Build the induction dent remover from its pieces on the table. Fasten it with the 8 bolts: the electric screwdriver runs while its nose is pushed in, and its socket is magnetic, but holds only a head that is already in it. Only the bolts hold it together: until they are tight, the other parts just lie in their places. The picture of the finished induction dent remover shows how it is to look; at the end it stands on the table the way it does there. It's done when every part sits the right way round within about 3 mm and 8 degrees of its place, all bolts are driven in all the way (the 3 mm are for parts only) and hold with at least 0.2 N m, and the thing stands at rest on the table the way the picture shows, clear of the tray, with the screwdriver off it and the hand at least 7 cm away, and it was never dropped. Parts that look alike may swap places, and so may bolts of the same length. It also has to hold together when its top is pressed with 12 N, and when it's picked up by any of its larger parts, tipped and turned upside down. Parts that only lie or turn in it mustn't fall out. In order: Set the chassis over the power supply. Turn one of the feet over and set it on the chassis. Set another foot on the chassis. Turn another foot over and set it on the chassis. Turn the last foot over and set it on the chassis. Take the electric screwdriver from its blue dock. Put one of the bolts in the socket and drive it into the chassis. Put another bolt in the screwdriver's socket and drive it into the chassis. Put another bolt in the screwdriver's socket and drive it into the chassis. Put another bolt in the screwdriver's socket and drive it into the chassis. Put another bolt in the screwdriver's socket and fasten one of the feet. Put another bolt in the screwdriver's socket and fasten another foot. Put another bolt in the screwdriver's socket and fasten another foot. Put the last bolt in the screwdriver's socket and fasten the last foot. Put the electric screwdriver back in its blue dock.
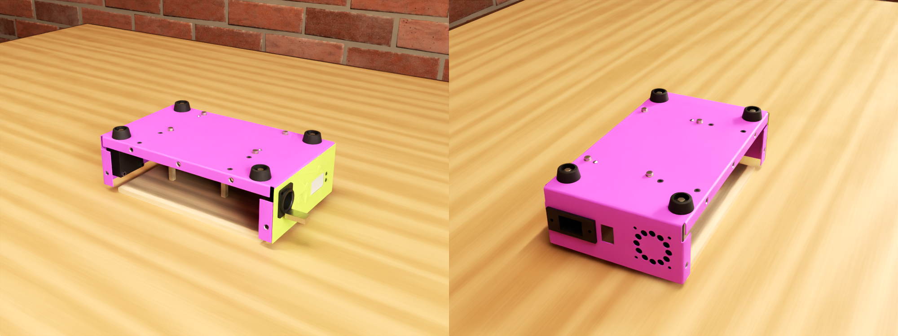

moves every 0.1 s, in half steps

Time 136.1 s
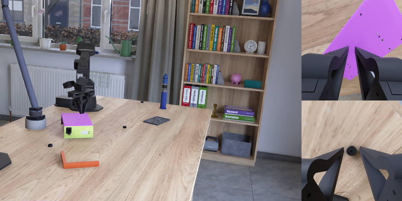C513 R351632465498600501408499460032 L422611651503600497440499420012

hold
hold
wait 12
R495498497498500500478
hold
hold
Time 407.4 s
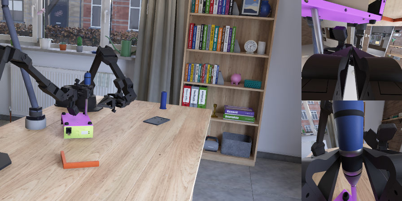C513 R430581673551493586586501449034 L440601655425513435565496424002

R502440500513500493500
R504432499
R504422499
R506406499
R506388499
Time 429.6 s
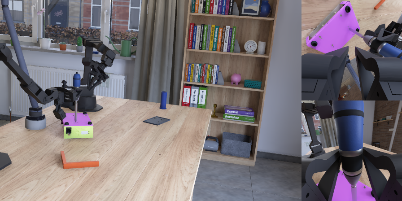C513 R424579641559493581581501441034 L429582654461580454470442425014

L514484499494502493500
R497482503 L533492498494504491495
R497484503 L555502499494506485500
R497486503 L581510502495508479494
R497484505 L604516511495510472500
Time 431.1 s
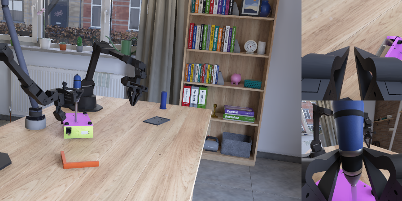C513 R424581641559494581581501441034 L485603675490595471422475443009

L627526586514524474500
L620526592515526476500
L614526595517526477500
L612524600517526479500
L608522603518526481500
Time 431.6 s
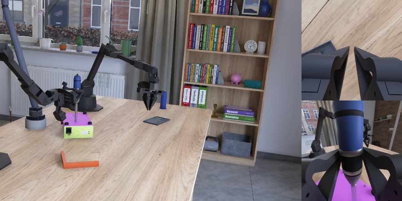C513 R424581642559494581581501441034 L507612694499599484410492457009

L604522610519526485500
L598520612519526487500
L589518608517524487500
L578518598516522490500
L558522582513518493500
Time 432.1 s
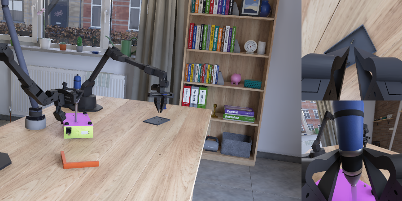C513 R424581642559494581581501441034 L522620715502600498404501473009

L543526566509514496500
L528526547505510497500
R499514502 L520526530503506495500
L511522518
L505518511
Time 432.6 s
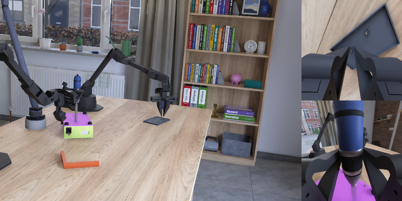C513 R424581642559494581581501441034 L526627723503600501402503479009

L504510507
L506504507
hold
hold
hold
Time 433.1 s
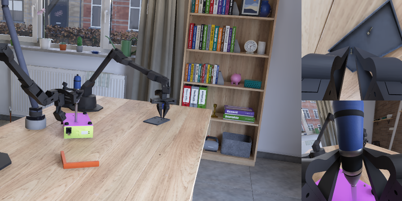C513 R424581642559494581581501441034 L526629724503600501402503479009

hold
hold
hold
hold
hold
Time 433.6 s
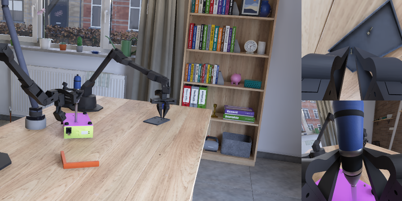C513 R424581642559494581581501441034 L526629724503600501402503479009

hold
hold
hold
hold
hold
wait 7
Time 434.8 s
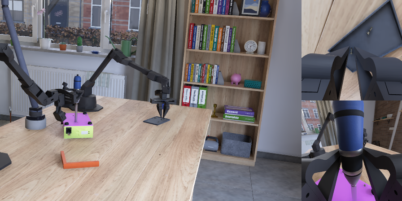C513 R424581642559495581581501441034 L526629724503600501402503479009

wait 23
L507490502
L505496505
L506500507
L504504507
L504504509
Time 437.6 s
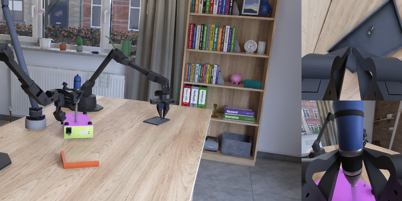C513 R425581642559495581581501441034 L526631724503600501402503479009

L504502507
L505502505
L505500505
L505498503
hold
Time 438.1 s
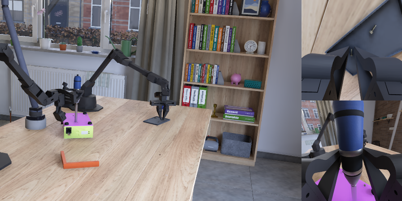C513 R425581642559495581581501441034 L526633725503600501402503479009

hold
hold
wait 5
L505492503500500498491
hold
hold
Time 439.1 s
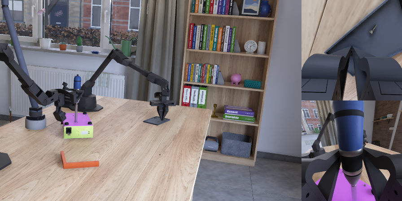C513 R425581642559495581581501441034 L526633725503600501402503479001

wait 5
L507488502
L511472501499500494500
L515450500498500490500
L516434500
L516420500
L520416497
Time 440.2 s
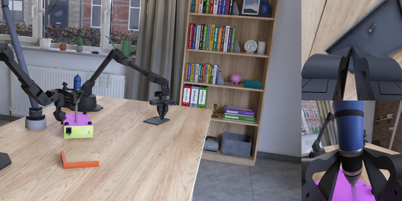C513 R425581642559495581581501441034 L525631725502600502402502479002

L517424496
L517436496495500489500
hold
hold
hold
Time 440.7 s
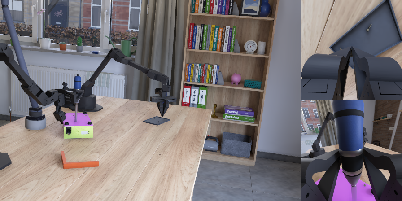C513 R425581642559495581581501441034 L526627725502600502402503479002

hold
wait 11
L514454497
L505456488494496493500
L492458475493492498500
L473458457489484505500
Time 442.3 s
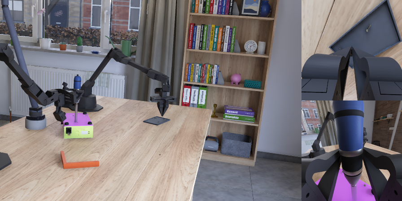C513 R425581642559495581581501441034 L525627725501600501403502477002

L455454437482476511500
L436452415476468518500
L415452400473460525500
L399456391473452533500
L387458386473448540500
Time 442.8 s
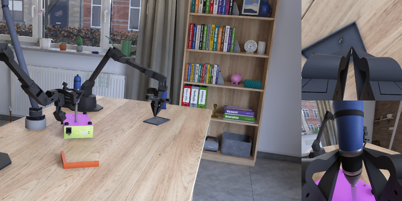C513 R425581642559495581581501441034 L512625711486598488413482455002

L382458383474446546500
L380456384478446551500
L381452385483446554500
L377446388486448559500
L376440393489448563500
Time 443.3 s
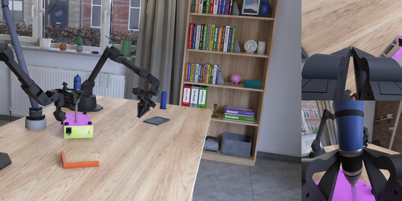C513 R425581642559495581581501441034 L489622689460586467449450430002

L375432397492450566500
L378424407496452567500
L381418412501454570500
L387414419504458573500
L392412424506460575500
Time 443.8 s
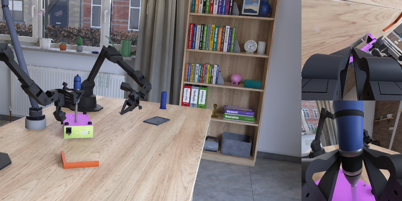C513 R425581642559495581581501441034 L466614671438561451505440420002

L398412431509464576500
L402412436511466576500
L409424442515470577500
L418440450519474578500
L432454459519478569500
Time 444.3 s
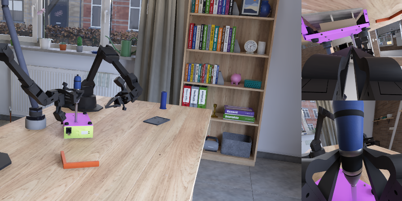C513 R425581642559495581581501441034 L447604659426530440551467421002

L447464468517482560500
L463476476514486546500
L476484485511490534500
L485488491505494521500
L490488494501498512500
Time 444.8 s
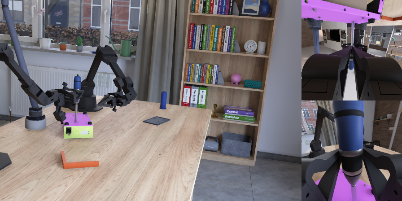C513 R425581642559495581581501441034 L440601655425514435565494424002

hold
L495488497
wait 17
R500506502498500500500 L500486498
R502498501502500500500 L500484498496500499500
R502488501503500497500 L501482498
R502480501505500497500 L503478497495500497500
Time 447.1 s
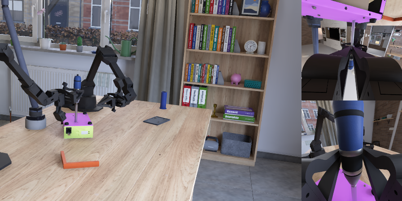C513 R425581642559494581581501441034 L439601655425513435565496424002

R500472502507500496500
R500464502509500494500
R502456501
R502448501509500494500
R505436503
R507420504
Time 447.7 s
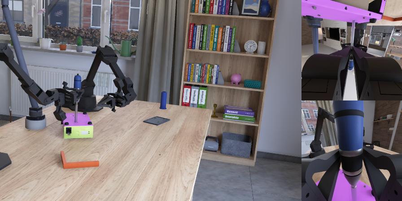C513 R425581642559495581581501441034 L439601655425513435565496424002

R507398504
R509376502
R507364502
R507368502
R512366505514502490500
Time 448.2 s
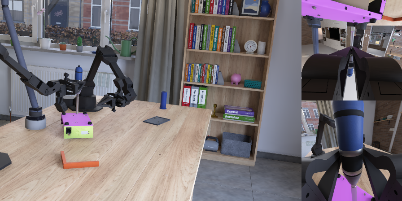C513 R426569643558495581581501441034 L439601655425513435565496424002

R519362510
R530370521512504491500
R544380534
R557394548
R569416561509506494500
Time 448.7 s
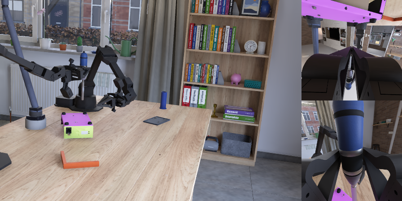C513 R431553649559492580580501441034 L439601655425513435565496424002

R574440564507506494500
R571454563
R560466549507504494500
R550474535
R535484516507502494500
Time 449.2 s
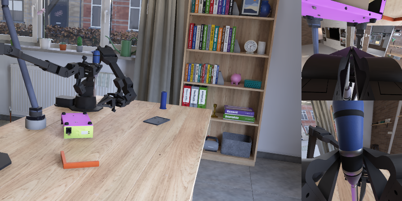C513 R443553661561493579579501439034 L439601655425513435565496424002

R521492501
R513492493
R508486492
R506488492
R504484493
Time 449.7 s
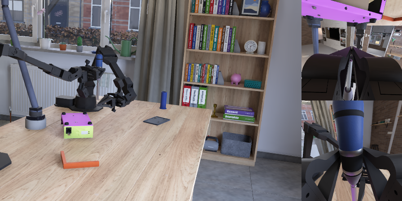C513 R446557662561492579579501438034 L439601655425513435565496424002

hold
R502474493
hold
hold
hold
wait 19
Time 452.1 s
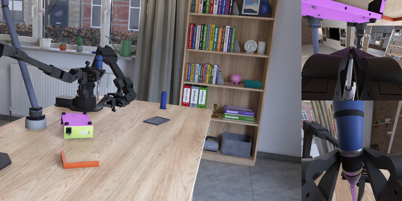C513 R446558662561492579579501438034 L440601655425513435565496424002

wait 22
R502468493
hold
R504470491
R504472491
R504474491
R502476493
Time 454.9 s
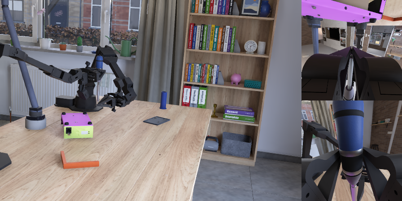C513 R446558661561492579579500439034 L440601655425513435565496424002

R502478493
R502478493
hold
hold
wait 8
R503480495506502499500 L501474496493500498500
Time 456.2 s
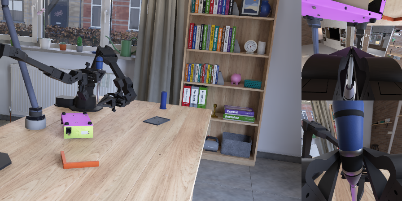C513 R446559661561492579579501439034 L440601655425513435565496424002

R501494498502500501500 L501466496491500498500
R500508498499500502500 L499456494489500497500
R500526500495500505500 L499448494487500497500
R500534500493500506500 L498442492485500498500
hold
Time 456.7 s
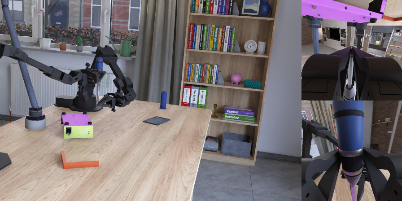C513 R446560661561493579579501439034 L439601655425513435565496424002

R502528500
R502526500 L502442493
hold
hold
R501506498499500502500 L505450495487498497500
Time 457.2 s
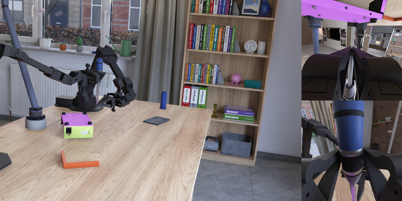C513 R446561661561494579579501439034 L439601655425513435565496424002

R499480496503500497500 L507466496491498498500
R499466494507500494500 L507472496493498498500
L507472496
R499466494
hold
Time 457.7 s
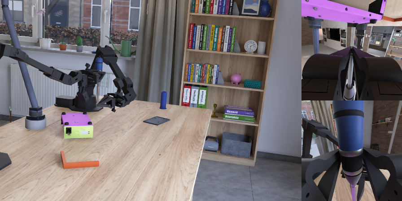C513 R446561661561493579579501439034 L439601655425513436565496424001

hold
hold
hold
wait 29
L505472497493498498515
L505472497493498498512
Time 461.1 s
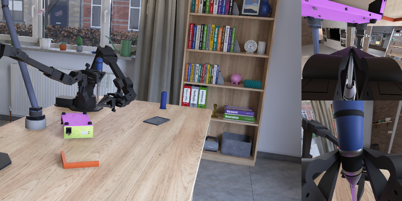C513 R446561661561493579579501439034 L439601655425513435565496424004

hold
R499468496
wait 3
R499464496 L505474497
R499462496 L506476499
L509470502493500496500
R499460496509502494500 L514464507492500494500
L518456514488502486500
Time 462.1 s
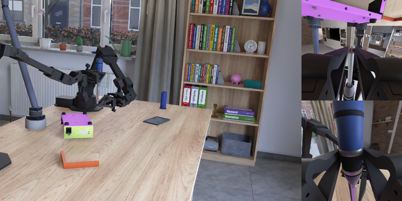C513 R446561661561494579579501439034 L440601655425513435565496424013

R495456497509500494500 L521446519483504480500
R484450502510496491500 L519432526475508467500
R468444506510492491500 L514422530467510457500
R448446513512490491500 L500420533462516446500
R427452520510486491500 L483422533457522436500
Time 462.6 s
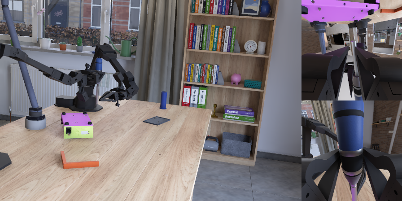C513 R445561662560493580580501440034 L442594660424520438557474422013

R404454528512482491500 L467434535456528431500
R388456530512478491500 L455444534455534429500
R375460529513476493500 L438456532458540430500
R367464527513474493500 L427464529458546432500
R368464525513474495500 L420472528459550434500
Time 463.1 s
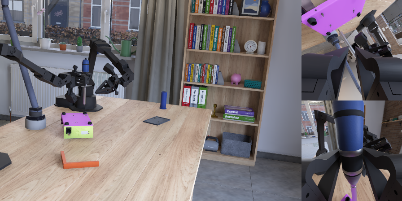C513 R426565669549493587587501451034 L434587667424539447518435426013

R373466521513476495500 L418480529459552436500
R390468513511480495500 L419494531460554438500
R408472504511484495500 L424508533463554441500
R430484501509488494500 L432520533469550448500
R452494499507492496500 L446526532475542457500
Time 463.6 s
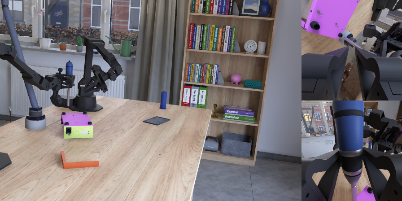C513 R405570673537493593593501463034 L419590672427558463465423448013

R468496498 L461524526479532466500
R481496499 L474518519485522475500
R485496498
R489494499 L491496504492506492500
R491488498 L496488501
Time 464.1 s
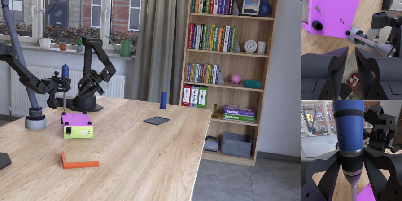C513 R402574672535492593594502465034 L414596676432567470446426459013

R492486500
hold
hold
hold
hold
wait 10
